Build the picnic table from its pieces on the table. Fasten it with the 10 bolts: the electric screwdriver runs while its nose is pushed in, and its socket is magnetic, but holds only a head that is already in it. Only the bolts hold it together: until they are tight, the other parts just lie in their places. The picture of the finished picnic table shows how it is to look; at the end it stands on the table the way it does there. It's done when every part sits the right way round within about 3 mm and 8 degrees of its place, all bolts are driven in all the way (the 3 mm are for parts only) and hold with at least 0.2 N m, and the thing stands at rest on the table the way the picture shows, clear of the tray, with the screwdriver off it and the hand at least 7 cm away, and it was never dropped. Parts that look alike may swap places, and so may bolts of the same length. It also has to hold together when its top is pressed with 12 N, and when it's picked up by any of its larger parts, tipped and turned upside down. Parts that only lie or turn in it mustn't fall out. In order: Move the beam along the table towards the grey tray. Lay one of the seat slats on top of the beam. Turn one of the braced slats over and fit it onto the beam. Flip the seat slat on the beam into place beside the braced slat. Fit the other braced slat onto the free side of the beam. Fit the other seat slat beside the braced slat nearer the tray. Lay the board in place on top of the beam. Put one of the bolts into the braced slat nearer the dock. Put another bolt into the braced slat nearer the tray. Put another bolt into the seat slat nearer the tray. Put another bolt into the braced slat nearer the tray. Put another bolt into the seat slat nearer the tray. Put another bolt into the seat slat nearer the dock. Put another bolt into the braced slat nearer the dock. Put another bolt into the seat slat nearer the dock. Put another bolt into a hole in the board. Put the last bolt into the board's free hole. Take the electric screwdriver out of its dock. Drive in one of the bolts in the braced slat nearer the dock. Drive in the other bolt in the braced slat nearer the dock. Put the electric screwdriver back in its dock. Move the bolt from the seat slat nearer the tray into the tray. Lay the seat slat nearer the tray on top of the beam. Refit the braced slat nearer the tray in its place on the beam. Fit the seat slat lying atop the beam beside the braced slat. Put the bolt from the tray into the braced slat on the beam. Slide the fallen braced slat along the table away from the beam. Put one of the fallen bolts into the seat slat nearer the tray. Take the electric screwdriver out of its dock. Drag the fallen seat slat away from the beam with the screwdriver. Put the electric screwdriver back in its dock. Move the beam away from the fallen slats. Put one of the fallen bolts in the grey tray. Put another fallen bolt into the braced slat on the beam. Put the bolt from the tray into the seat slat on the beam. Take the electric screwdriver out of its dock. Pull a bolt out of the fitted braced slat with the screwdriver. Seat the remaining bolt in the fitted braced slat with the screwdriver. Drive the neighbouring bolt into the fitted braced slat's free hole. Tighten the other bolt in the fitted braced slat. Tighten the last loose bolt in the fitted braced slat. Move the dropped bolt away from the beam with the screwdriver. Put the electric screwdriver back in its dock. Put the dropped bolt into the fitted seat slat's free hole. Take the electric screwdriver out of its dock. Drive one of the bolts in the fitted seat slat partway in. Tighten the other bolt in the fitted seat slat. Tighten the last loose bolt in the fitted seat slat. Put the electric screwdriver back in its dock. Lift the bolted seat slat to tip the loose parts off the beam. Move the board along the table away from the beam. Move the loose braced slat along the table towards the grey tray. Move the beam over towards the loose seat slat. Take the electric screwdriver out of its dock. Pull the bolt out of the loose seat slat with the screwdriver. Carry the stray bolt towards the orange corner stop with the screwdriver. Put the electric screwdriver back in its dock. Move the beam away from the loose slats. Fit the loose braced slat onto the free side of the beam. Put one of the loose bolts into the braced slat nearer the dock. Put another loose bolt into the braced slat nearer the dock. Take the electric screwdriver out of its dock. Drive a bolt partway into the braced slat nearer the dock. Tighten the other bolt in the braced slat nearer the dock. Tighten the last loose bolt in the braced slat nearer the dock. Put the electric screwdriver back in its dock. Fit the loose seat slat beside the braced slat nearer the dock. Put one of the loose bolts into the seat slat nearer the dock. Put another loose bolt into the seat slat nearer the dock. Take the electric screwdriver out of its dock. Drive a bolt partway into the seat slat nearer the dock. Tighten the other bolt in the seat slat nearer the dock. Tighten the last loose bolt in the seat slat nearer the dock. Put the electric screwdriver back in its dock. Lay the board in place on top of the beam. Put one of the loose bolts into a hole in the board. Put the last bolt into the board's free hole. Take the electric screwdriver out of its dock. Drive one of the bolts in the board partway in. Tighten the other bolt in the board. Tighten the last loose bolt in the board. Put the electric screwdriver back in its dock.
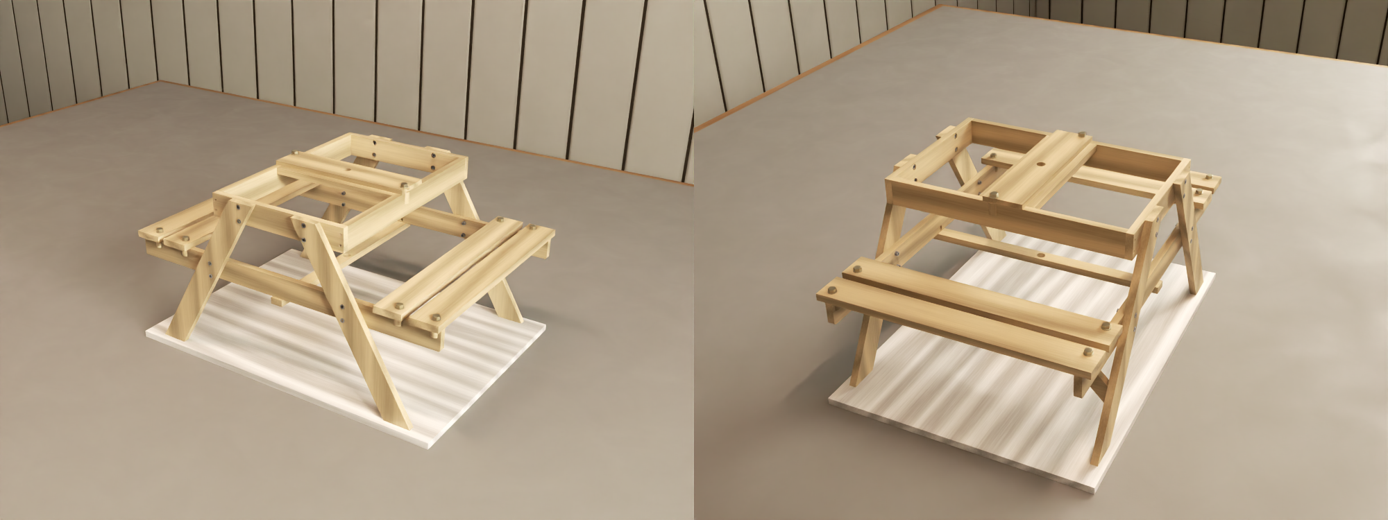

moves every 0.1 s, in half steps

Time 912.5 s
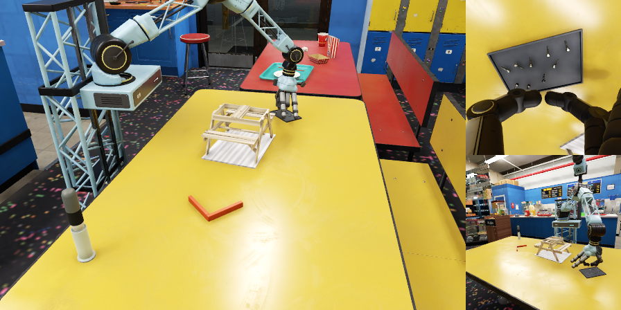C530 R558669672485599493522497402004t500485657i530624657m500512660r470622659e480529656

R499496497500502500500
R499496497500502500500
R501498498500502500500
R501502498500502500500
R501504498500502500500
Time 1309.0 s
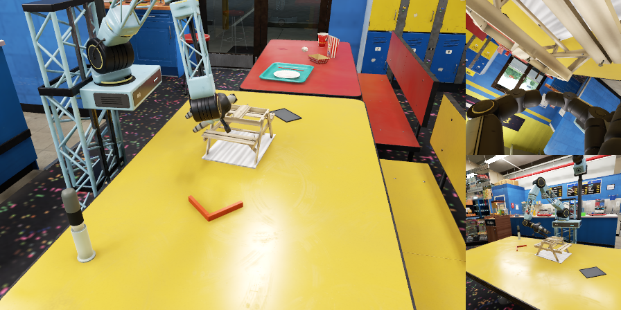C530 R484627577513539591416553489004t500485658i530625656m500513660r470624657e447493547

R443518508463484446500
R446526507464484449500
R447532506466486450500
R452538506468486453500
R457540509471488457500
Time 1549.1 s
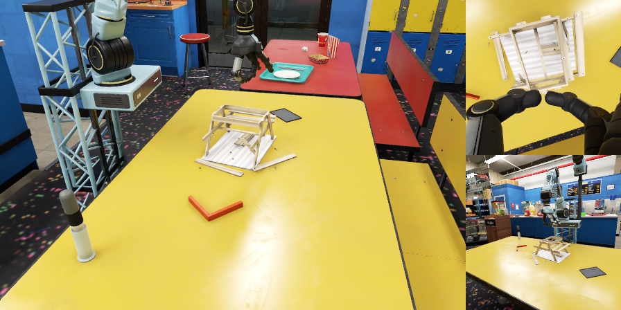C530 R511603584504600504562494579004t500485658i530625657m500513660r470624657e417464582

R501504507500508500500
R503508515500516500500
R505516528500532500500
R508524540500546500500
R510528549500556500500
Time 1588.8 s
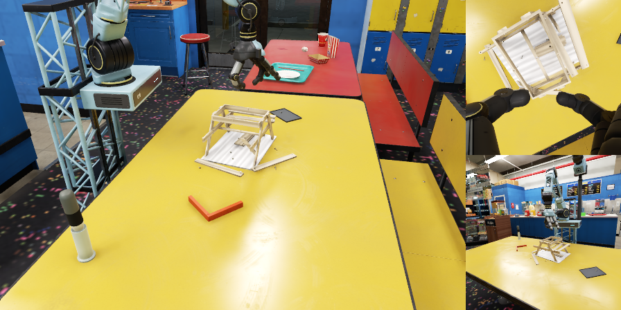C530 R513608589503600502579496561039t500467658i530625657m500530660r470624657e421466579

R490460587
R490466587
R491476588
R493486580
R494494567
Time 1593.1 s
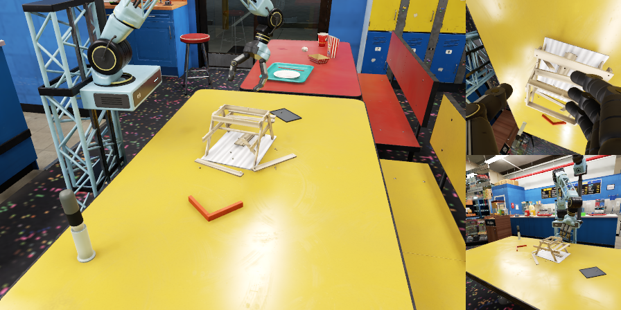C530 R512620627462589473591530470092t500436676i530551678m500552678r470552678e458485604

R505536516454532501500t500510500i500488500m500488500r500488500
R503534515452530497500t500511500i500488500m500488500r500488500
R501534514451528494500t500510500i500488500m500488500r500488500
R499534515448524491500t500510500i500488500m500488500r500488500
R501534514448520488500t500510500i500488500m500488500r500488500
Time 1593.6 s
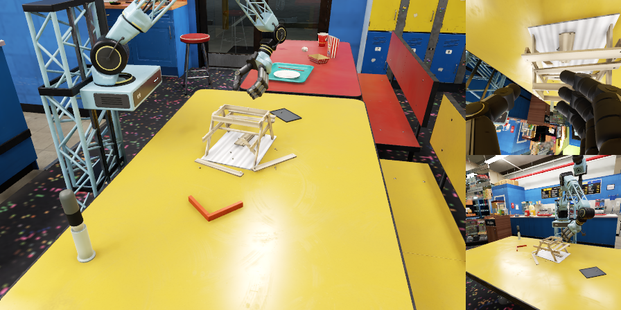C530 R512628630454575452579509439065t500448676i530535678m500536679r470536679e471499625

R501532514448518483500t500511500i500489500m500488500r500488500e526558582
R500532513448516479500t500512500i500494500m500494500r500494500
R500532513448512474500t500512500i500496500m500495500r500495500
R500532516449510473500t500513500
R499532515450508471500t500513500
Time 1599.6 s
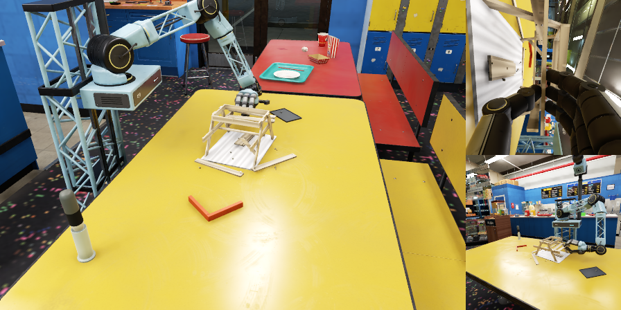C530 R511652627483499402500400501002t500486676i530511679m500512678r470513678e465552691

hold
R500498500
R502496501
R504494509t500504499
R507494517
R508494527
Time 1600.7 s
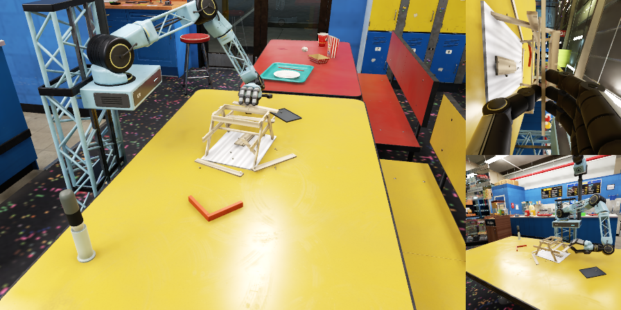C530 R515648639483499402500400501003t500486676i530510679m500512678r470513678e462554694

R473464504
R456452490495498502500
R443446476495498502500
R433452469495500502500
R427460463495500502500
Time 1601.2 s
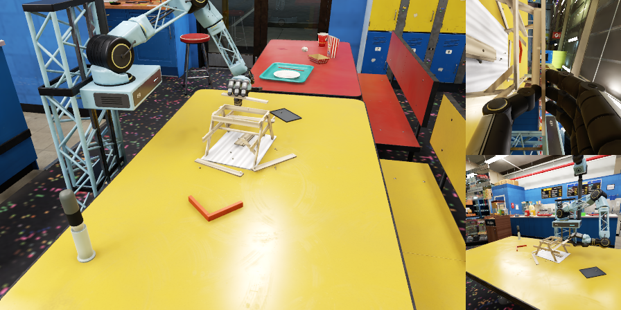C530 R502637635485495401501400504002t500486676i530510679m500512678r470513678e452542698

R425470458495502502500
R431484459496502500500
R441494462496502498500
R455504462496502498500
R468508462
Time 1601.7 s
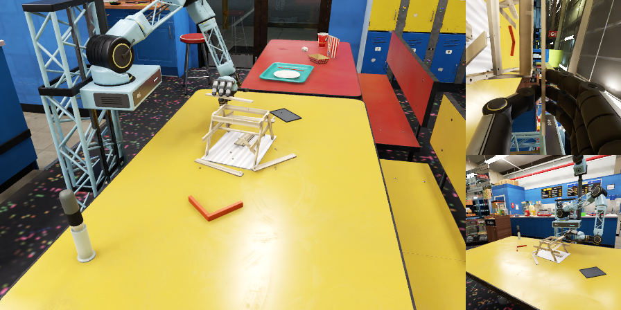C530 R485634623484491402501400509002t500486676i530510679m500512678r470513678e446535700

R481512467
R488512476
R492510482
R495506488
hold
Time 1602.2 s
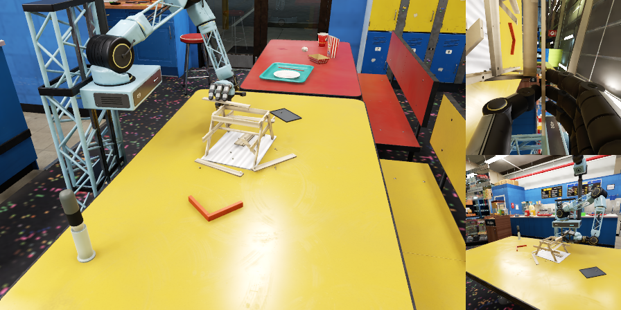C530 R482636618484491402501400509002t500486676i530510679m500512678r470513678e447537700

R499500497
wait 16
R500500500
R500504500504500497500
R500508500506500494500e486502509
R500508500506500494500e480506516
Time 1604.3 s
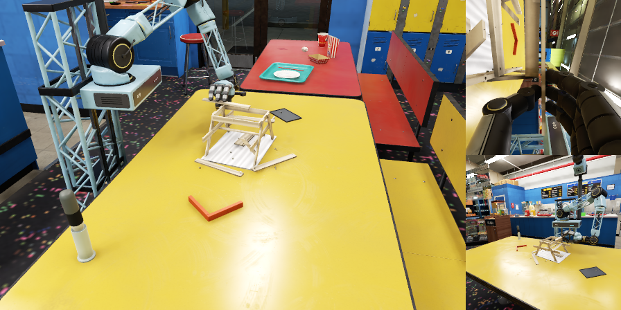C530 R482637618483494402499400506002t500486676i530510679m500512678r470513678e446537700

R500506500505500496500
hold
R501500498501500498500e494502503
hold
hold
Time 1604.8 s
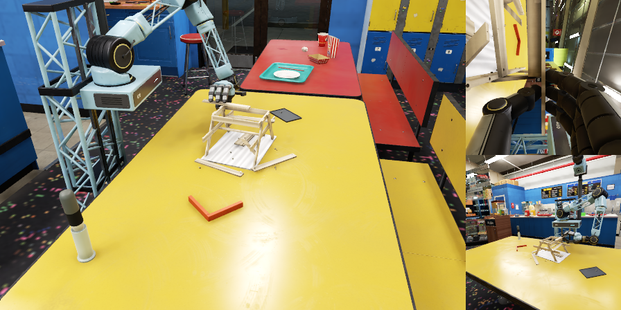C530 R482638618483496401497400505002t500486676i530510679m500512678r470513678e443537702

hold
Rt500502499i500499500m500499500r500499500
Rt500499500i500501500m500501500r500501500
hold
Rt500499500i500501500m500501500r500501500
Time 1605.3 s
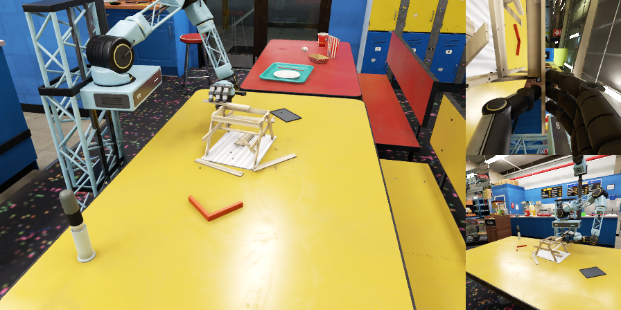C530 R482638618483496401497400504004t500485677i530511679m500513678r470514678e443537702

Rt500499500i500501500m500501500r500501500
Rt500498500i500502500m500502500r500502500
Rt500494500i500506500m500506500r500505500
Rt500493499i500508499m500507500r500507500
Rt500495499m500504500r500505500
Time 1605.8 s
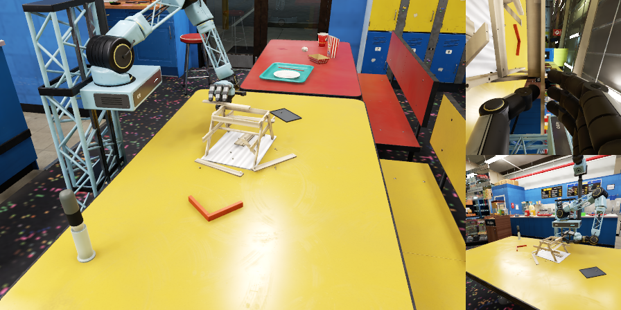C530 R482638618483496401497400505011t500482677i530515679m500516678r470517678e443537702

Rm500502500r500502500
Ri500501500r500499500
hold
R500500504
R502502510
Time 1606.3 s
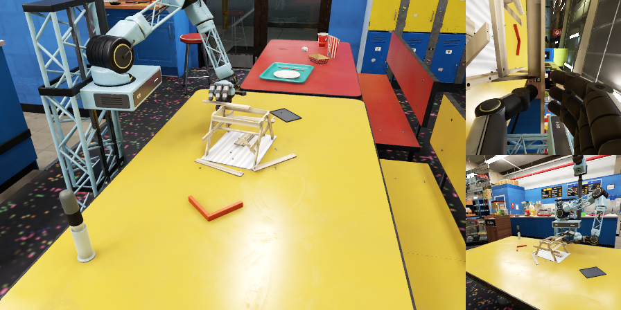C530 R482638619483496401497400504018t500478676i530520678m500520678r470520678e443537702

R503500520
R505498532
R507492542
R508486545
R507472542
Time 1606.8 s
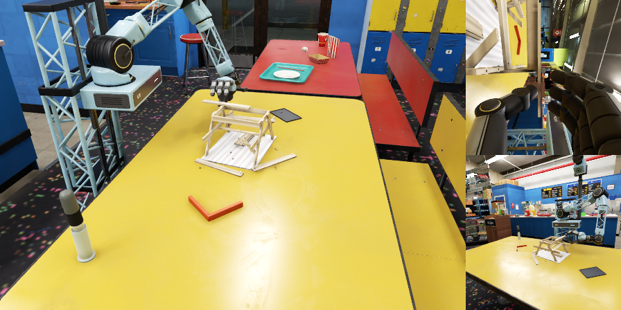C530 R484636629483496401497400504018t500478676i530520678m500520678r470520678e441537704

R506460535
R505460525e490470493
R504468518
R502482508
hold
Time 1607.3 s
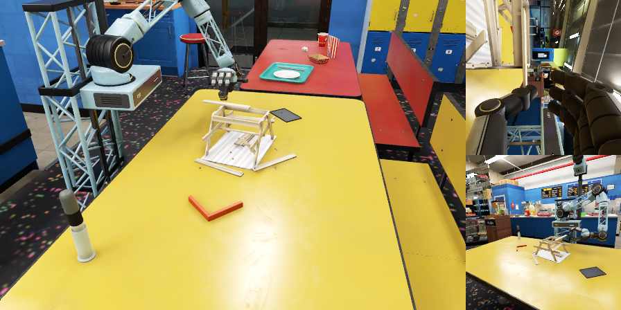C530 R485628634483496401497400504018t500478676i530520678m500520678r470520678e438530702

R500498500
hold
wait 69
R501500498t500498500i500502500m500502500r500502500
R508502498500502500500t500497500i500503500m500503500r500503500
R517506493
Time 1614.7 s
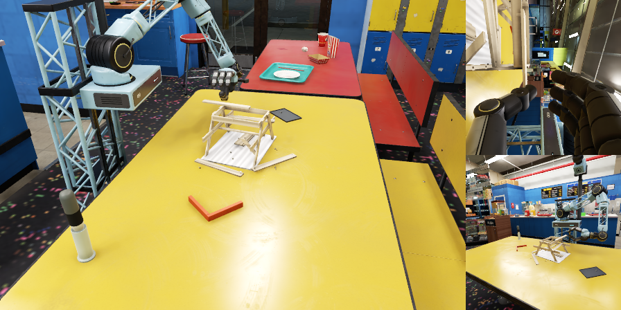C530 R486628634482496402497400504022t500476676i530521678m500521678r470521678e438531702

R535514485502504501500
R550522479504506502500
R561536476504508502500
R564548478504508502500
R562558477504506502500e564562478
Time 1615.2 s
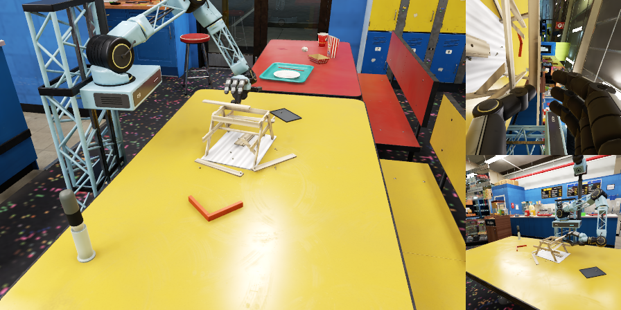C530 R501637629476498403499400502024t500475676i530522678m500522678r470522678e450541699

R558562477504506502500
R550562475504504502500
R542556473502504501500
R527544471
R512528473502500501500
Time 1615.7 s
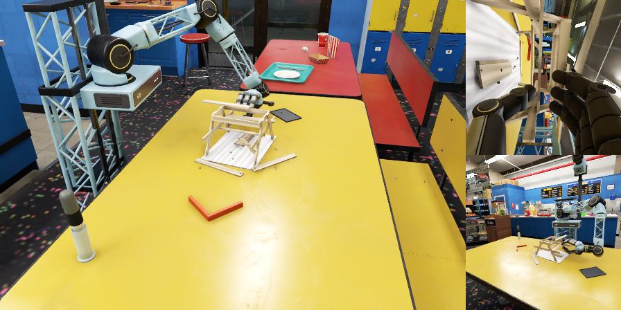C530 R511651622471499404500400501024t500475676i530522678m500522678r470522678e464557693

R500512479
R497504485
hold
hold
hold
hold
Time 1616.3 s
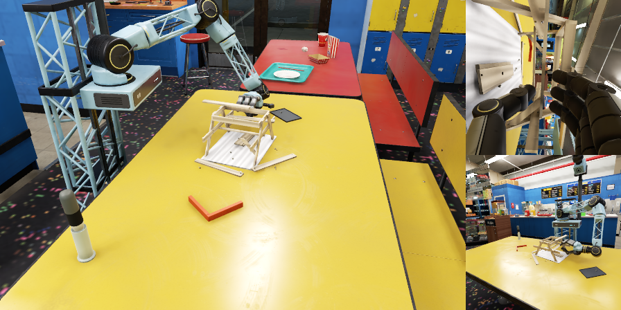C530 R511653619472500404500400500024t500475676i530522678m500522678r470522678e465558693

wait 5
R498500492
R495500484
R491498475
R489498469e507488490
R492498473
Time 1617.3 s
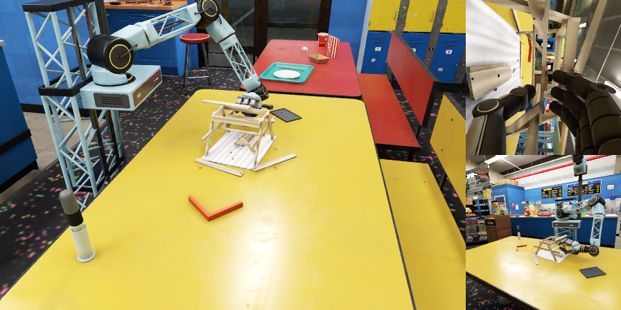C530 R510652614472499404500400501024t500475676i530522678m500522678r470522678e466557692

R495500479
R497500489
hold
R500500500
Rt500502500i500498500m500498500r500498500
Rt500505500i500495500m500495500r500495500
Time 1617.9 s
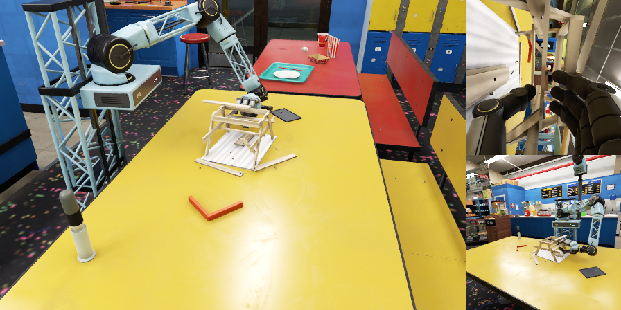C530 R509653612472500404500400500024t500475676i530522678m500522678r470522678e466556691

hold
Rt500505500i500495500m500495500r500495500
Rt500505500i500495500m500495500r500495500
Rt500505500i500495500m500495500r500495500
Rt500505500i500495500m500495500r500495500
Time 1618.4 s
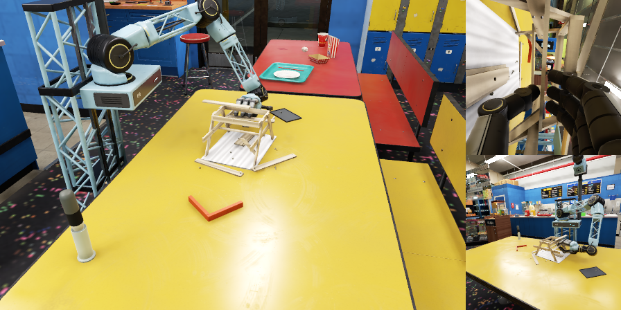C530 R509653612472500404500400500009t500482676i530515678m500515678r470515678e466556691

Rt500505500i500495500m500495500r500495500
Rt500505500i500495500m500495500r500495500
Rt500499500i500495500m500495500r500495500
Rt500502499i500499499m500499499r500499499
Rt500505498i500499499m500499499r500499499
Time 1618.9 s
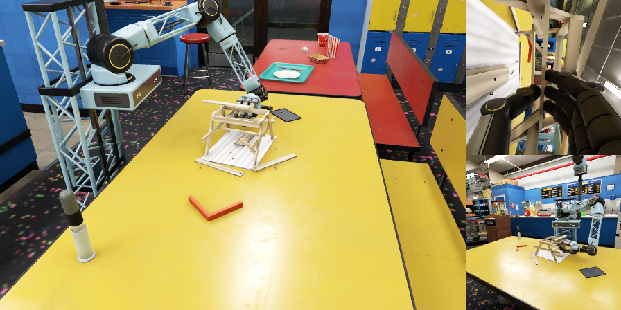C530 R509653612472499404500400500003t500484676i530510679m500510679r470510679e466556691

Rr500500499
Rt500506498i500498499m500498499r500498499
Ri500497499m500497499
hold
hold
hold
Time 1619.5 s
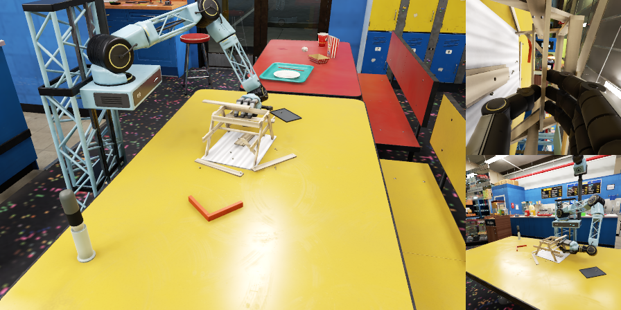C530 R509653612472500404500400500002t500486676i530511678m500511678r470511678e466556691

hold
hold
hold
hold
hold
hold
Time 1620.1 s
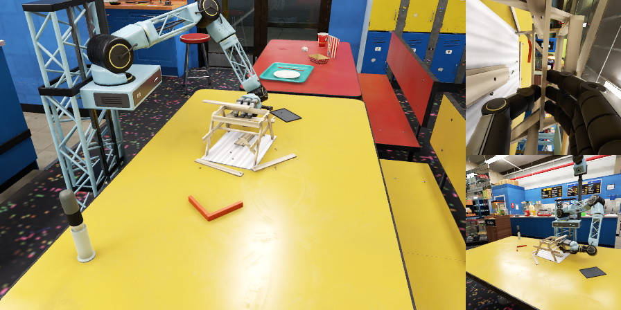C530 R509653612472500404500400500002t500486676i530511678m500511678r470511678e466556691

hold
hold
hold
hold
hold
hold
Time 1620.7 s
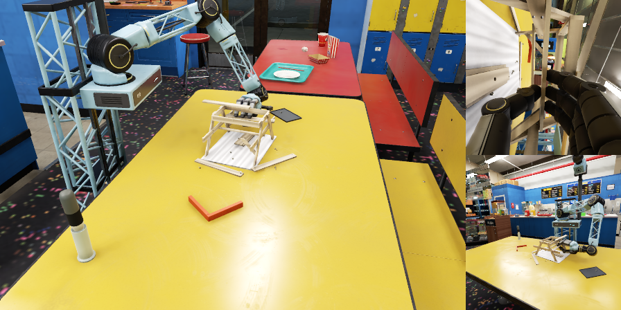C530 R509653612472500404500400500002t500486676i530511678m500511678r470511678e466556691

hold
hold
hold
hold
hold
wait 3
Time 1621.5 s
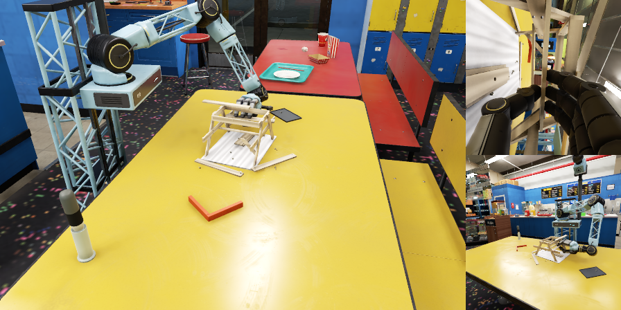C530 R509653612472500404500400500002t500486676i530511678m500511678r470511678e466556691

hold
hold
hold
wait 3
R500498500
R502494505
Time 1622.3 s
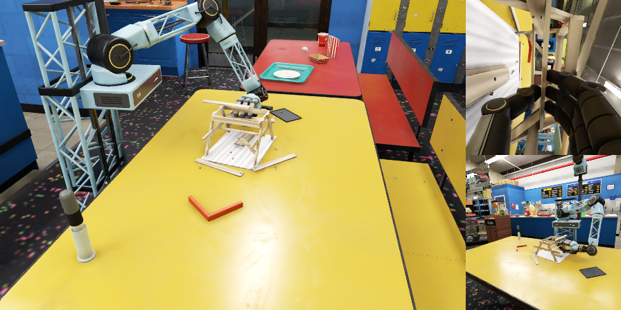C530 R509652612472500404500400500002t500486676i530511678m500511678r470511678e466556691

R505492512
R509492521
R512492529
R515492535
R518494539
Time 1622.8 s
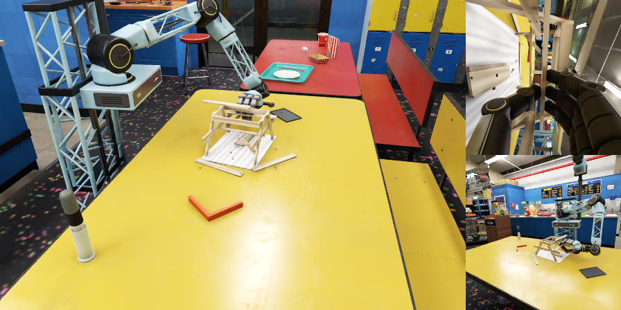C530 R511651617472500404500400500002t500486676i530511678m500511678r470511678e465556692

R518492534502500501500
R520482526507496504500
R525468513515492510500
R529452497525486518500e483418484
R530442482532482521500
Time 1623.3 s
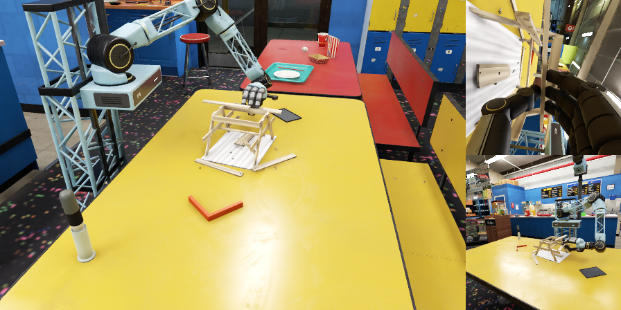C530 R517645624476506403506400492002t500486676i530511678m500511678r470511678e463546691

R529438475535478523500
R532444474537478524500
R532450474538476523500
R531454471538472523500
R530458469540470523500
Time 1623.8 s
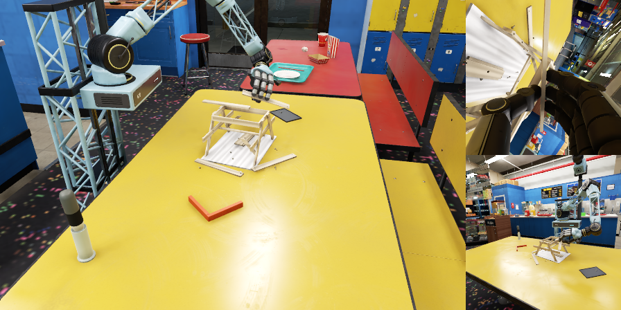C530 R527630617493538408535414463002t500486676i530511678m500511678r470511678e458515675

R530464466542468523500
R531468464543464521500
R527472462542462518500
R526474460543460516500
R523476460543460514500
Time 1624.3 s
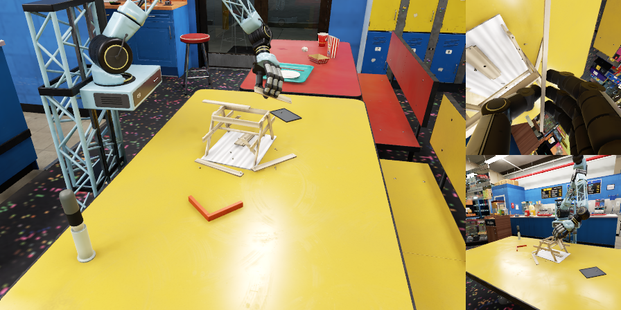C530 R536623608511570430565442452002t500486676i530511678m500511678r470511678e451489648

R515480463537464511500
R513484468533466506500
R512486470532468504500
R507486470529470502500e469466422
R507490470525472500500e472474437
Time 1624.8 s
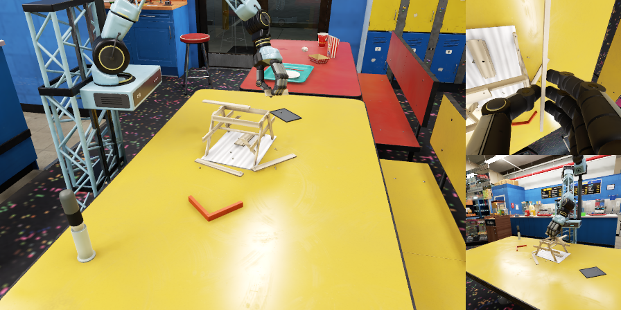C530 R539619599524588459583460461002t500486676i530511678m500511678r470511678e442475623

R507494474525472500500e477478440
R505494473523474499500
R503494477518480496500e484486446
R500498482515484497500
R500498487513486498500e490494456
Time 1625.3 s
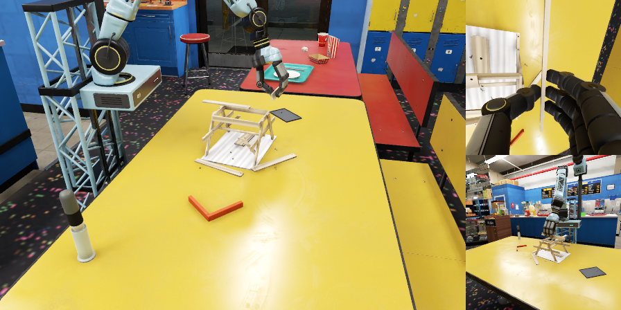C530 R541618594532593481589464474002t500486676i530511678m500511678r470511678e438471609

R500496482513486498500
R501498485513486498500e492496451
R501498485514486496500
R500498487514484496500e492498443
R499496486514486496500
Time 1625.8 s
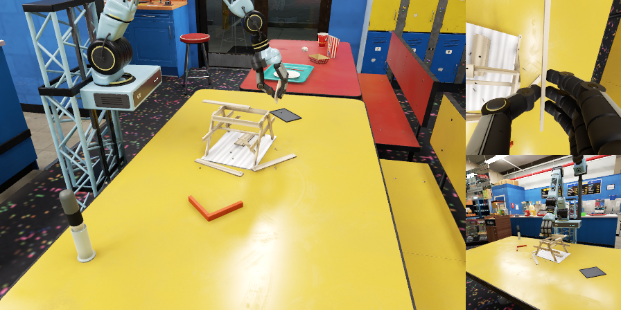C530 R541617591536593494591464481002t500486676i530511678m500511678r470511678e435470596

R498498487512486495500
R499500486510486494500e489504444
R499500486510488494500
R499500488512488495500
R499498486512486495500e489508435
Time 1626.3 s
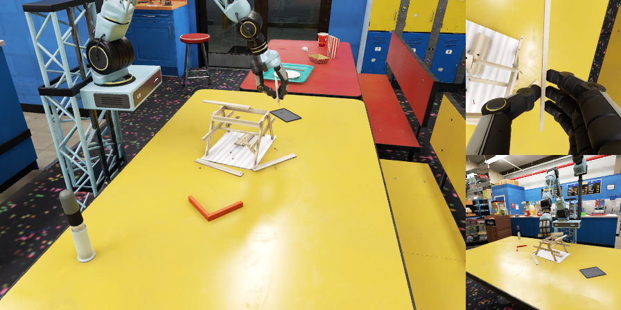C530 R541616588541591509591460490002t500486676i530511678m500511678r470511678e432471581

R499500486512486495500
R498500490510486494500
R498500487511486492500e486514429
R495500484511486492500
R495500484511486492500
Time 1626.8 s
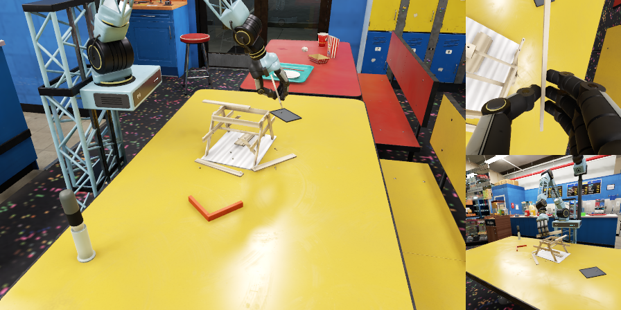C530 R541616584544587523589455498002t500486676i530511678m500511678r470511678e429474564

R497502485512486490500e481526422
R497502485512486490500
R496502486512486490500
R494500486512486490500e481530426
R494502481513484489500
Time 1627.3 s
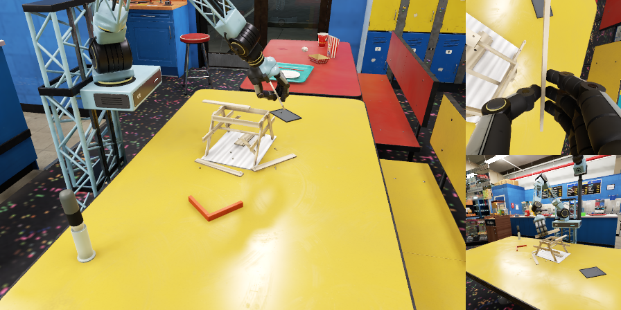C530 R539616581547580537585448504002t500486676i530511678m500511678r470511678e424481545

R492504480516482483500e470554400
R492504473518480480500
R490504472518478480500e464570397
R489506474517478477500t500505498e466574402
R486508472520476472500e462588398
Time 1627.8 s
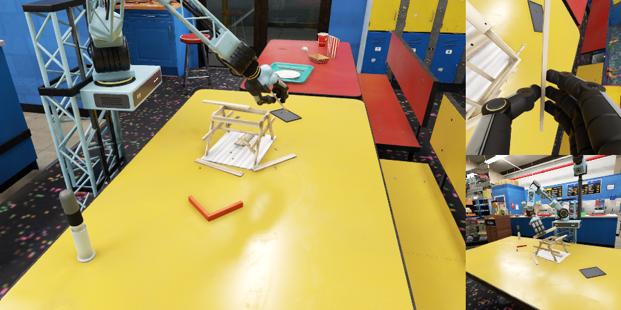C530 R537616575551565556573433512002t500486676i530511678m500511678r470511678e415497519

R482508466521474468500e462598401
R480510462522474467500e466602411
R479518464523474462500e473606420
R478524461524474459500e486610429
R477530463523476460500e497606442
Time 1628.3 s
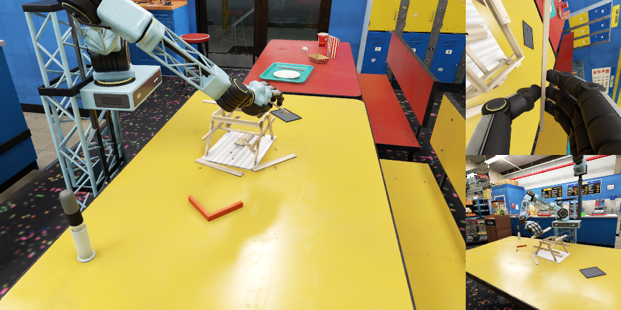C530 R532618567552538577547413511002t500486676i530511678m500511678r470511678e407523497

R479534468520480463500e503602452
R478536473520482463500
R480540474519482465500e497624455
R483544477518484466500
R485544485515486467500
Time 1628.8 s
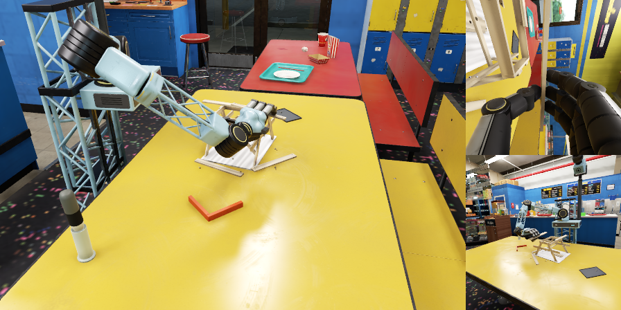C530 R526628558543503590510400499002t500486676i530511678m500511678r470511678e406553485

R492538498513490475500
R500530509508494486500
R508522520504496493500
R509516521
R508510515
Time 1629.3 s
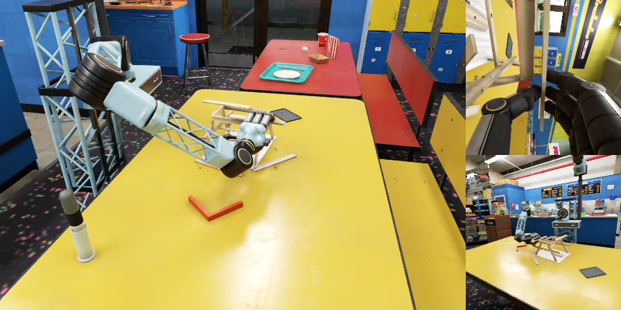C530 R526635560538491592496400492002t500486676i530511678m500511678r470511678e409571483

R505504512r500498500
hold
hold
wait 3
Rr500497499
hold
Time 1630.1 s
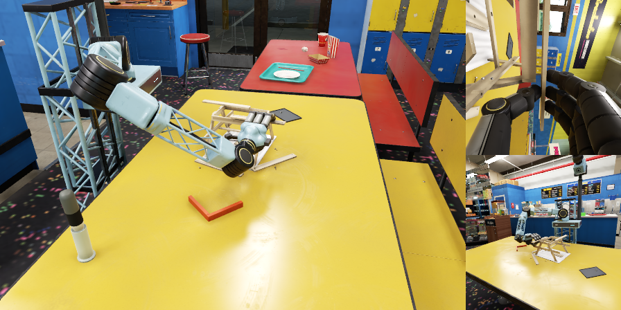C530 R527636561538491592497400492002t500486676i530510678m500511678r470511679e410571483

hold
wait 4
R500502500499500502500
R500504500496500503500
R502506501493502505500
R502508501490502506500
